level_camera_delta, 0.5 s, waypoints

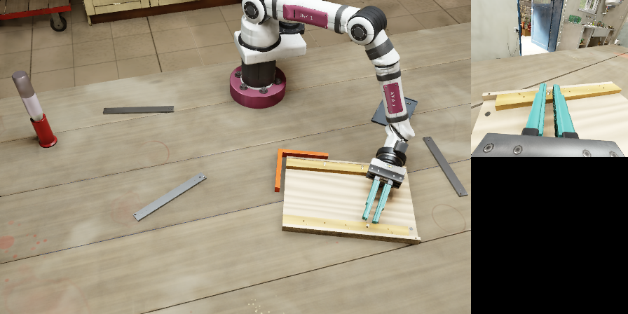R 308 865 603, -41 25 -88, -91 -4 42, 11. Camera 1668, 0 74 67, 100 0 0

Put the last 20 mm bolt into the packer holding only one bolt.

R577483665558479479500
